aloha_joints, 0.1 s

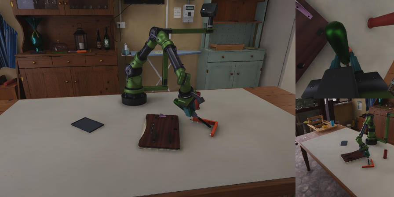R joints -36 39 -16 92 17 78 121, 360 264 69, -30 33 -90, -55 71 44, 32. Camera 1257 -93 507, -92 14 -36, 15 99 0
[-0.625, 0.681, -0.281, 1.606, 0.290, 1.369, 2.113, 0.34]

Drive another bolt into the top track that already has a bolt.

[-0.664, 0.662, -0.299, 1.617, 0.257, 1.332, 2.134, 0.24]
